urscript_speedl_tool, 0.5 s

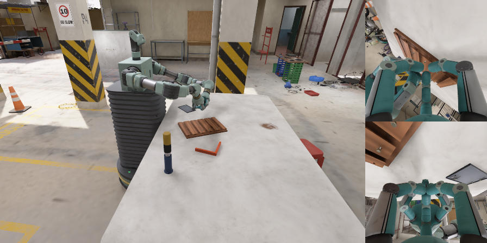R 142 616 1409, 25 82 51, -59 -29 75, 1, tips 0 -9 132, 7 4 131, -7 4 131. L 147 635 1416, -33 66 -68, 29 75 59, 10, tips 0 13 132, 12 -6 132, -11 -6 132. Base. Camera 702, 0 47 88, 100 0 0

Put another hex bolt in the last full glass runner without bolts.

speedl(in_tool([0.008, -0.007, -0.024, 0.01, 0.02, 0.00]), a=5) # right
rq_move(255) # right
set_thumb([0.000, 0.000, 0.000]) # right
set_index([0.000, 0.000, 0.000]) # right
set_middle([0.000, 0.000, 0.000]) # right
speedl(in_tool([0.015, 0.017, -0.041, -0.06, 0.04, 0.09]), a=5) # left
rq_move(234) # left
set_thumb([0.000, 0.003, 0.001]) # left
set_index([0.000, 0.000, 0.000]) # left
set_middle([0.000, -0.002, 0.002]) # left
set_base([0.000, 0.000, 0.000])
